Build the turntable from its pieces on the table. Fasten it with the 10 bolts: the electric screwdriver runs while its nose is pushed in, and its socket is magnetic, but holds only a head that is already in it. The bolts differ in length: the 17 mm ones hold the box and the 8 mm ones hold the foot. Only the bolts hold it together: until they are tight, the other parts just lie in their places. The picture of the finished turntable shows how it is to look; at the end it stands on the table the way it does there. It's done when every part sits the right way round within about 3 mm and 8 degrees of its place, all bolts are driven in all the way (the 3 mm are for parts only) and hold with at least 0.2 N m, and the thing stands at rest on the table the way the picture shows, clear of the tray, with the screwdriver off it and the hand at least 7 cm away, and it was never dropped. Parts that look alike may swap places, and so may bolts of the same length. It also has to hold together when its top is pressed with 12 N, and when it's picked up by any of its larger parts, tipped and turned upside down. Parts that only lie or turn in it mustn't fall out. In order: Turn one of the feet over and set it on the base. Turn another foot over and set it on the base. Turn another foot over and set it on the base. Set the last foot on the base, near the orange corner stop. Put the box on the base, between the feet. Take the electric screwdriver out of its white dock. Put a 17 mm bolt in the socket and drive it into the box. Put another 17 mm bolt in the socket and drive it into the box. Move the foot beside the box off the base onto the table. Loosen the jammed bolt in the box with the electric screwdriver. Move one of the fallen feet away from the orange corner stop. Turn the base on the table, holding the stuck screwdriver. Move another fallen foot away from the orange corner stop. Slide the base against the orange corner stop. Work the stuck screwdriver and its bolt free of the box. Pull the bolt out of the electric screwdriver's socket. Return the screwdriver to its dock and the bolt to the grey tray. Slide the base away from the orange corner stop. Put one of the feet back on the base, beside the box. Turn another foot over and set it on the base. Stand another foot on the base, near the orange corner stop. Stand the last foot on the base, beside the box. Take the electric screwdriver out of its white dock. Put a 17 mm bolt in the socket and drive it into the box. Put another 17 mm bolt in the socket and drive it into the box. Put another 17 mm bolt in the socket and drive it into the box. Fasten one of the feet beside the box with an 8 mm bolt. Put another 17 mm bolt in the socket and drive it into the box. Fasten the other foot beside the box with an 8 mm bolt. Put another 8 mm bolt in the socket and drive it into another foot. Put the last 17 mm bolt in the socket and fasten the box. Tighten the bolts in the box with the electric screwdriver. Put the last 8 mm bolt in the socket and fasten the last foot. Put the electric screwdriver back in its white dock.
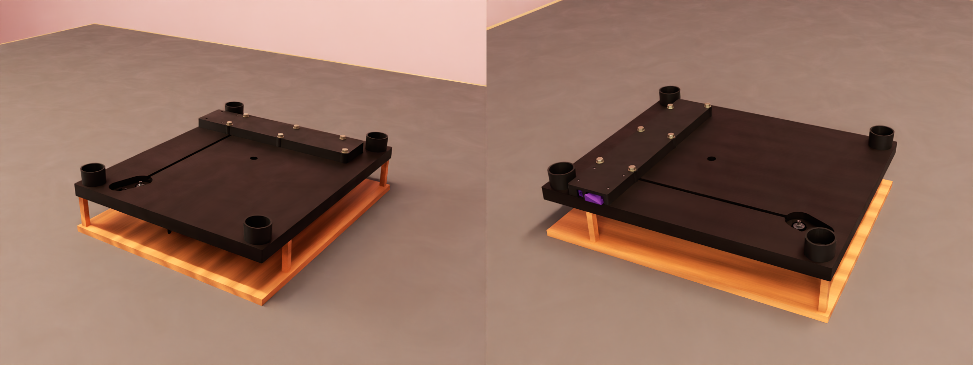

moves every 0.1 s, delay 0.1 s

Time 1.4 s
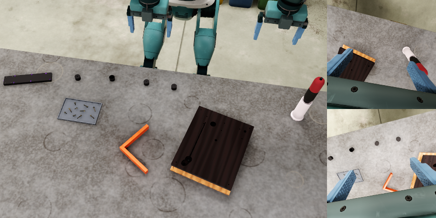C557 R489696450502600500599498484110e439674494 L588693439501600499598499483110e623650505

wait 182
R500500500500500500460
R499509500500505500460
R497521501500511500460e489502503
R495534501500519500460e482499507
R494544502500525500460e480498509
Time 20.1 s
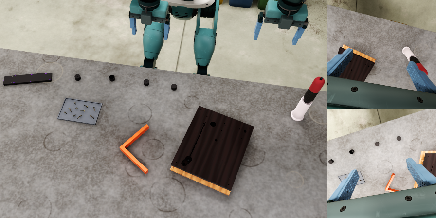C557 R489702450502600500596498473088e435675495 L588693439501600499598499483110e623650505

R494550502500528500460e482505507
R494551502500529499461
R494551502500529499500
R493552501500530500500
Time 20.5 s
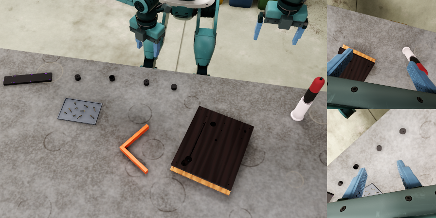C557 R486724452502600499576498435052e428680497 L589693439501600500599499483110e623650505

R493551501500528500500
R493550501500526500500
R495543500500520500500
R498537500500514500500
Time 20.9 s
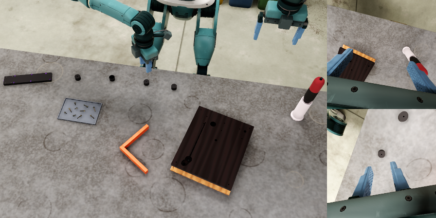C557 R483746453501600499544498410036e425690497 L588693439501600499598499483110e623650505

R500530501500507500500
R500523501
R501514500
R501506500499500500500
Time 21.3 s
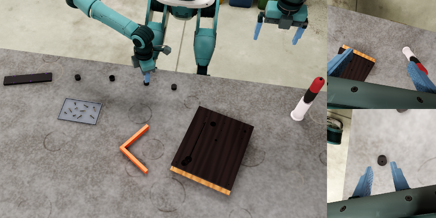C557 R483758453501600499535499406036e425695496 L588693439501600499598499483110e623650505

R500501500
hold
hold
hold
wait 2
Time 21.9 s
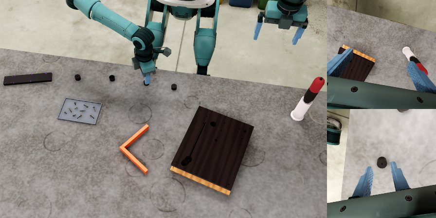C557 R483759453501600498535498406036e425695496 L588693439501600499598499483110e623650505

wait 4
R500505500
R501512500
R501514500501500499500
R501512499
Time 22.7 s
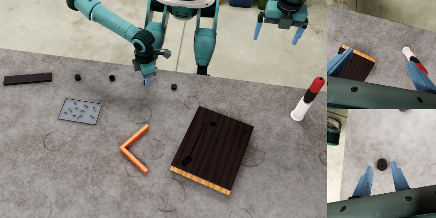C557 R484762453501600498535498406036e425696496 L588693439501600499598499483110e623650505

R500507499
hold
hold
R500500500500500500474
hold
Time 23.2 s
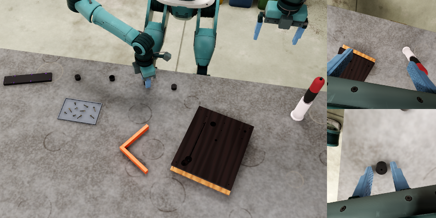C557 R484765453502600499535498406034e425698496 L588693439501600499598499483110e623650505

hold
hold
hold
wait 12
L500499500499501500500
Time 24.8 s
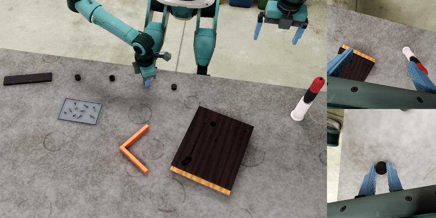C557 R484765453502600499535498406021e425698496 L588693439501600499598499483110e623650505

L500498500498503500500
L501497500497506501500
L501495499495508501500e504498508
L500493499494509501500
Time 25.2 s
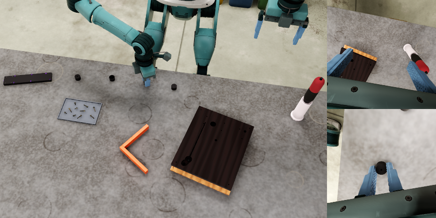C557 R484765453501600499535498406021e425698496 L589692439500600494597499475110e624650507

L500492500493511501500e505497512
L501492500491514501500e507497515
L500490500489516500500e508497516
L499488500488517500500e509498517
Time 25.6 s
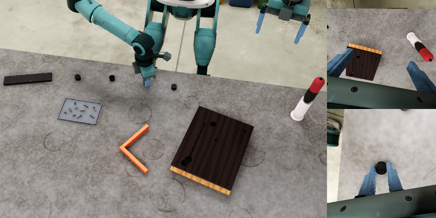C557 R484765453502600499535498406021e425698496 L589688439496598481590495456110e627649513

L499487500487519499500e510499518
L499486500486521498500e511501520
L498485501484523498500e511502522
L496484500482524497500e513505523
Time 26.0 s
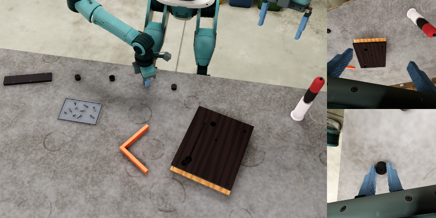C557 R484765453502600499535498406021e425698496 L589682439489592463572481433110e632649521

L496482499478525496500e514507524
L497481496475524495500e516510524
L497480492472522495500e517514522
L499480487471519497500e516517518
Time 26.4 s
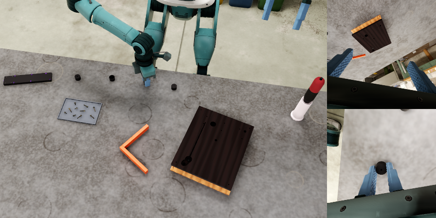C557 R484764453502600499535498406021e425698496 L588675437479577440546454424110e637652529

L501479483471514499500e515520514
L503479481471510501500e515521510
L504480481472508503500e514522507
L506480482473506505500e513523504
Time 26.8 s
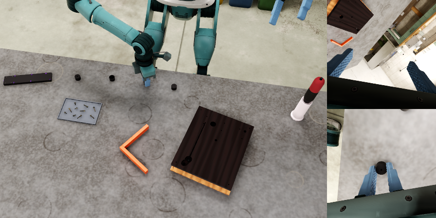C557 R484764453502600499535498406021e425698496 L589666429465545418532424444110e644660536

L507480484472505505500e512525502
L507479488471505504500e512526501
L508479493470505502500e511528500
L508480498467504498500
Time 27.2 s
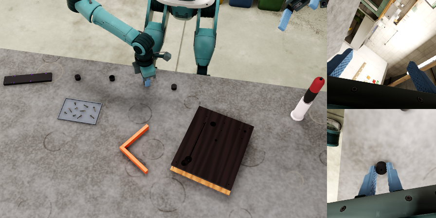C557 R484765453502600499535498406021e425698496 L592656422455500411534408483110e650674536

L507483504464503492500
L503487509463501485500e508533496
L498492511465499480500e505529493
L493497510467497477500e503527491
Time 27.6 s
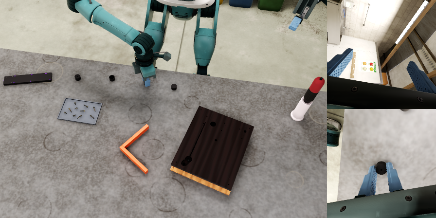C557 R484765453502600499535498406021e425698496 L594650424450466420519406528110e653685535

L486502510469496476500
L479504511470497475500e500521486
L471505513469498474500
L466509514469498475500e497515482
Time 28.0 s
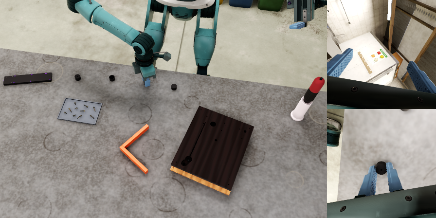C557 R484765453502600499535498406021e425699496 L585650430436452441481435574110e653698528

L461511516468500475500e496508482
Re501499500 L457514518468501474500e495505480
L455518519468502475500e494504479
L455521521467504475500e494501479
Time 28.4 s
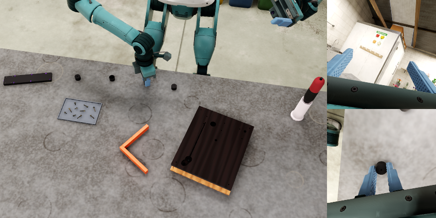C557 R484765453502600499535498406021e425698496 L566655438417456465466488593110e651701520

L457523521467505475500e493498480
L459526521468505476500e493495480
L462530521469506477500e493492482
L466532520469508477500e493490483
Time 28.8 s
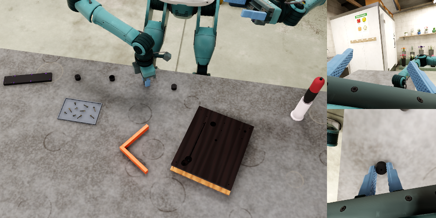C557 R484765453502600499535498406021e425697496 L548666448403477489479545587110e648699511

Re500503500 L471533518470508477500e492487484
L477534516472508478500e493487487
Re499502500 L482535514473509479500e492487489
L488534510475509480500e492485490
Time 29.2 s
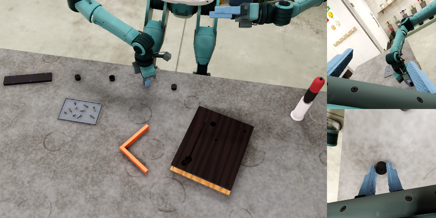C557 R484765453502600499535498406021e425698496 L536681456401509505510580559110e645693505

Re499502500 L493532507477509481500e492486492
L496529505479509482500e492485494
L499527503480508483500
L502524501482508484500e495485496
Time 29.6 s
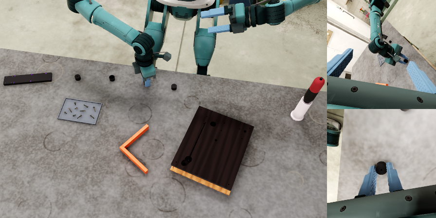C557 R484765453502600499535498406021e425699496 L534695459408537510539588527110e642688502

L505523500485508485500
L506520498487507487500e496487498
L506517497489505489500
L506512498490505491500e497490500
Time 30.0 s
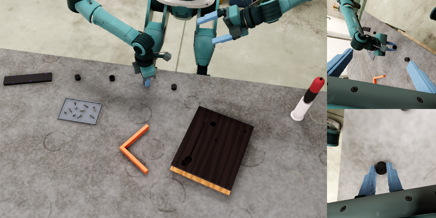C557 R484765453502600499535498406021e425699496 L536704459418557510557582504110e640682501

L506510498492504492500
L505508498494503494500
L503506499497502496500
L501503500498501498500
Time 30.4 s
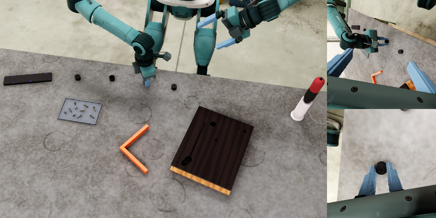C557 R484765453502600499535498406021e425699496 L539708458424564508564576493110e639680501

L500500500499500499500
hold
hold
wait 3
R500498500 L499501500500500501460
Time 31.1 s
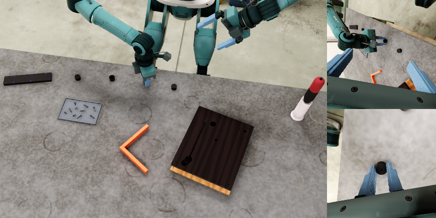C557 R484765453502600499535498406021e425699496 L539708458425566508565575492110e639680501

R500489500 L492503503501500505460
R501479500500501499500 L483505506501499509460e500505499
R505473502501502493500 L472507511502499514460
R508470505502502485500 L464510515502499518460
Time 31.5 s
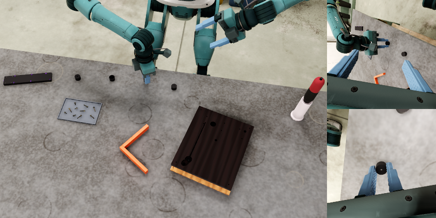C557 R485757453506600499534497406021e423696497 L531710461417555508555583494080e639682500

R512475508503503478500 L462510516502499520460
R515481510505505473500e475512518 L465509515502499520464
R516482510505505470500 L473508510502499515500
R516480509505505469500 L482505506501499510500
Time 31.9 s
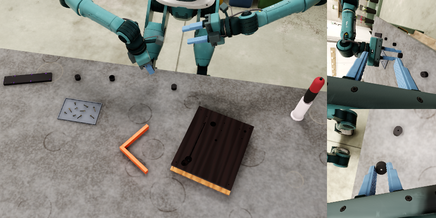C557 R490748456538593502527492404021e416698502 L518714467406533508533594498049e638690496

R515479509505505470500 L491502504500500506500
R514480509504505470500
R514479508504505469500 L500500500
R513478508505505469500
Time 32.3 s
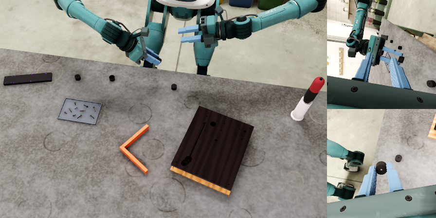C557 R496739460575566503514488402021e407708511 L515715468404526508526597498035e637695494

R512478509505505470500e491525520
R511478510504505470500 Le500502500
R510478509504505470500e498532520
R509478509505505470500 Le500502500
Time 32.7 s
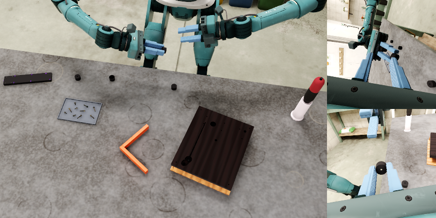C557 R501730464597526499502491400021e403721520 L515715468404526508526596498035e636695494

R509477509504504471500e506534518
R508480508504504472500
R506483506503504477500
R504490504502503484500
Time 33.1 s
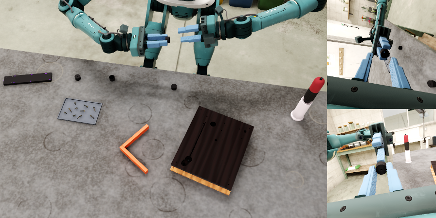C557 R505720468598480492491499400021e406739529 L515715468404526508526597498035e637695494

R502494502501501492500
hold
hold
hold
hold
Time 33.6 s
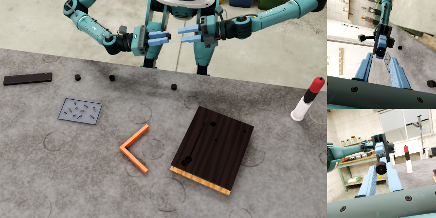C557 R505718468596474490490501400021e408742530 L515715468404526508526596498035e637695494

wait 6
Le500503500
L494501501
L486502502e492506490
L483503502
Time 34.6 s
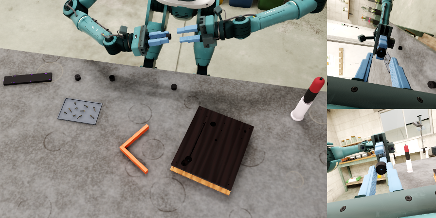C557 R506718469596474490490501400021e408742530 L512715468404526508526596498035e635697492

L484503501e489507488
L487503500
L490502500
L494501500
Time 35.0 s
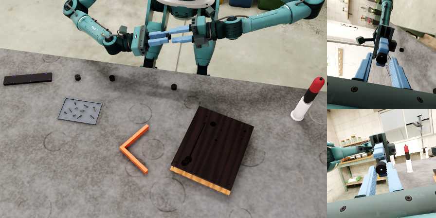C557 R505718468596474490490501400021e408742530 L506716469404526508526596498035e631698488

hold
hold
L500500500500500500474
hold
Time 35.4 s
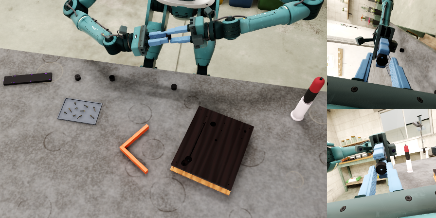C557 R505718469596474490490501400021e408742530 L505716468404527508526596498032e630698487

hold
hold
hold
hold
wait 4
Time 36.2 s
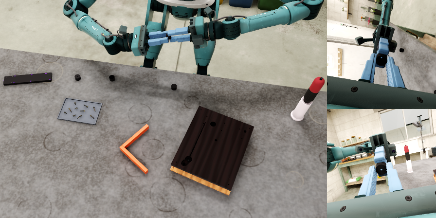C557 R505718469596473490490501400021e408742530 L505717468404527508527596498022e630698487

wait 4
R500501500500500500514
hold
hold
hold
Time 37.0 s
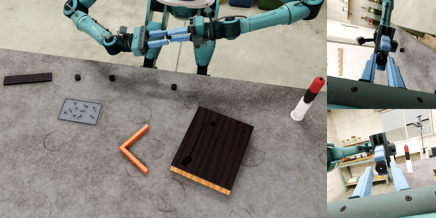C557 R505719469596473490490501400035e408742530 L505716468404526508526596498022e630698487

hold
hold
R498500500 L504500498500500499500
R490502501 L513500494500500497500
R483504501 L521503486500499491500
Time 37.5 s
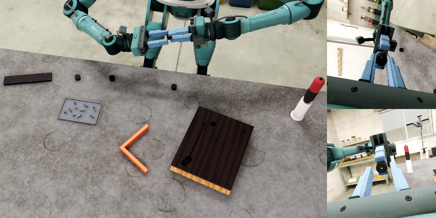C557 R504719469596473490490501400035e407742531 L508716467404528508528596498022e632698488

R482504501 L523513472501498481500
R486504501 L522522460501497472500
L522527453500496467500
R498500500 L522527452500496465500e466462481
